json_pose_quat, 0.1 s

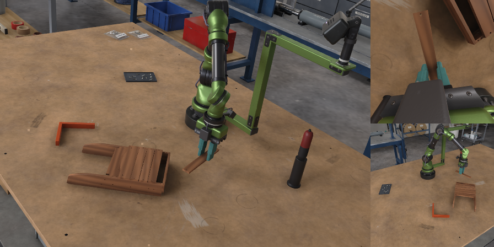R 245 265 851, 2 -5 -100, 27 -96 5, 25. Camera 1159 1131 1696, -59 -63 -51, -77 62 11
{"arm": {"position": [0.245, 0.265, 0.851], "rotation": [0.024, 0.990, 0.136, 0.006], "gripper": 0.025}}

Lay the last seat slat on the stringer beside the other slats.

{"arm": {"position": [0.277, 0.239, 0.850], "rotation": [0.032, 0.976, 0.217, 0.012], "gripper": 0.000}}
